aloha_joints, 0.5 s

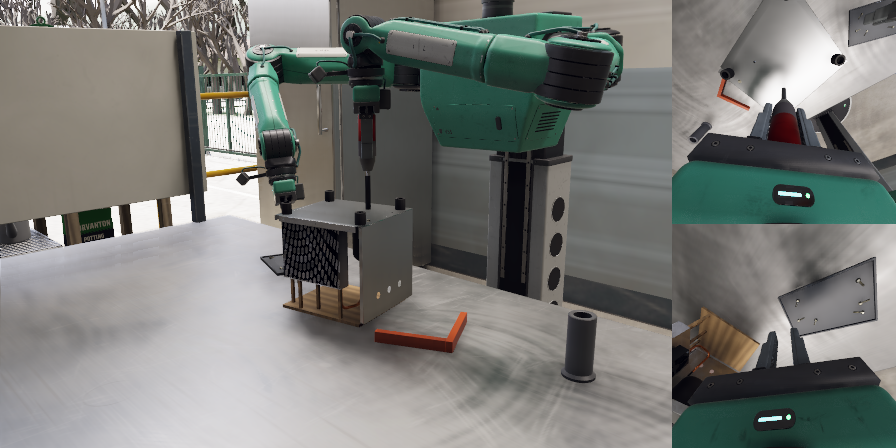R joints 95 49 -124 110 -93 45 92, 536 -213 89, 8 26 -96, -54 -80 -27, 20. L joints 86 25 -77 103 89 -102 34, 540 47 300, 0 0 -100, -70 -72 0, 34. Torso joints 658. Camera 1343 864 438, -64 -73 -24, -75 67 -3
[1.499, 0.428, -1.347, 1.799, 1.549, -1.773, 0.592, 0.31, 1.666, 0.853, -2.160, 1.913, -1.619, 0.790, 1.613, 0.18, 0.658]

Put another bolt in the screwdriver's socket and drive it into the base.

[1.493, 0.430, -1.350, 1.801, 1.542, -1.767, 0.591, 0.22, 1.653, 0.739, -2.188, 1.846, -1.668, 0.925, 2.024, 0.18, 0.657]
